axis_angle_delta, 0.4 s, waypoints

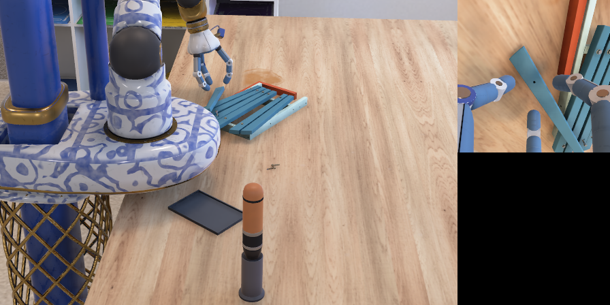R 176 493 48, 27 -15 -95, 46 -85 27, 51, tips 0 -34 146, 30 17 147, -29 17 146. Base. Camera 354 -1466 903, -6 87 -48, 100 7 0

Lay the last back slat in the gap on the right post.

position: -0.1 -0.1 -0.1; rotation: -0.67 0.65 -0.36 4.2; gripper: 5.2; thumb: 0.0 0.0 0.0; index: 0.0 0.0 0.0; middle: 0.0 0.0 0.0
base: 0.0 0.0 0.0
